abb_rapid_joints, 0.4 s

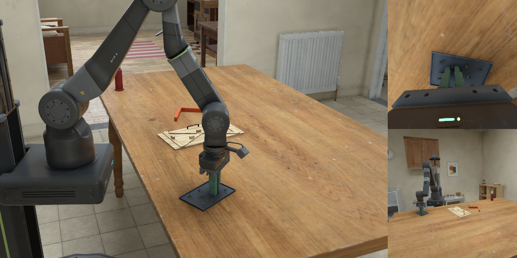R joints 4 49 99 0 32 24, 496 -99 776, 1 0 -100, -49 -87 -1, 10. Torso joints 432. Base. Camera 396 -1154 1420, 3 92 -39, 100 -3 0
MoveAbsJ [4.5,49.0,98.7,0.3,32.3,24.4], vmax, fine, tool0;
g_MoveTo 10.2;
Set_torso [431.9];
Set_base [0.0,0.0,0.0];

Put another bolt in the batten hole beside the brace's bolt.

MoveAbsJ [4.4,49.4,98.7,0.3,32.0,24.5], vmax, fine, tool0;
g_MoveTo 0.2;
Set_base [0.0,-0.1,0.0];
